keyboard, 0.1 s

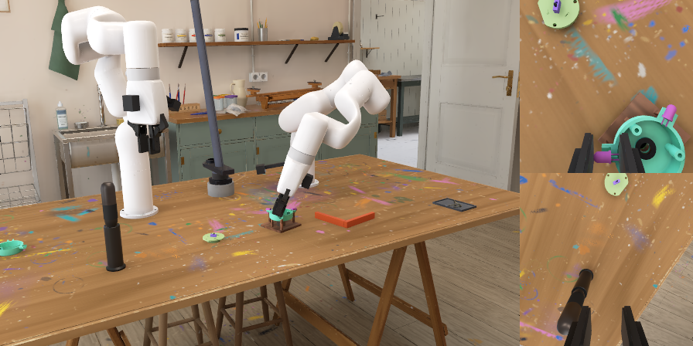R -274 205 1181, 0 100 0, 82 0 -57, 28. L 46 437 1377, -38 92 3, 8 0 100, 23. Camera 516, -1 24 97, 100 3 0

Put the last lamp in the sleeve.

L> f1 x3
